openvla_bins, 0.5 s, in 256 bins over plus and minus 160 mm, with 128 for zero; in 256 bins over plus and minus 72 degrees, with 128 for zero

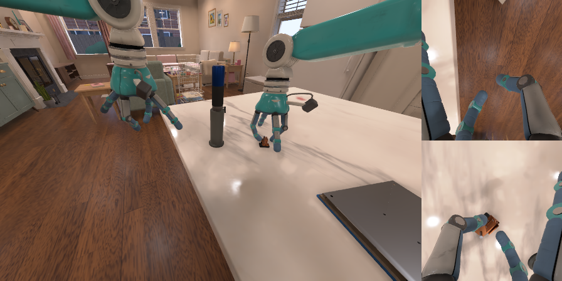R 164 -9 415, -2 91 40, -99 -6 10, 22, tips 0 -18 124, 96 0 108, 0 18 123, -96 0 109. L -169 -45 344, -13 79 59, -19 57 -80, 22, tips 0 18 124, 96 0 108, 0 -18 123, -96 0 109. Base. Camera 256, 0 -83 -56

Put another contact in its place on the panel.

128 129 129 128 128 128 20 128 134 128 128 128 128 128 124 128 128 128 128 128 128 128 128 128 128 45 128 128 128 128 128 128 128 128 128 128 128 128 128 128 128
